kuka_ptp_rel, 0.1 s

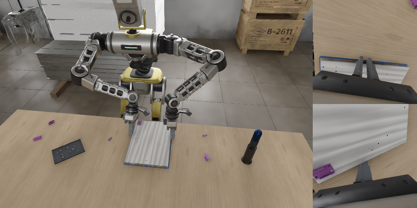R joints 80 2 -110 91 -127 76 10, 435 47 779, 42 -5 -91, 91 1 42, 0. L joints 94 56 -125 111 -114 57 156, 425 275 780, 21 6 -98, 98 3 21, 12. Torso joints 374. Base. Camera 1143 332 1590, -76 -15 -63, -17 99 -3

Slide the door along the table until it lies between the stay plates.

R: PTP_REL {A1 -0.01, A2 0.11, A3 -0.03, A4 0.18, A5 -0.11, A6 -0.02, A7 0.12}
L: PTP_REL {A1 -0.01, A2 -0.04, A3 0.00, A4 0.12, A5 -0.14, A6 0.08, A7 0.20}
L: GRIP(15.0)
